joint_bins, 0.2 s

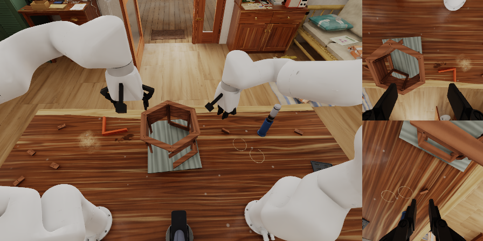R joints 45 -13 -26 131 -6 61 -99, 447 -213 215, -1 0 -100, 86 50 -1, 24. L joints 63 -28 -24 119 -11 87 -138, 360 154 360, 0 0 -100, 0 100 0, 89. Camera -83 -3 804, 64 -2 -77, -4 -100 0

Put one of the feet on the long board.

123 138 126 128 132 118 149 69 128 128 128 128 128 128 128 255
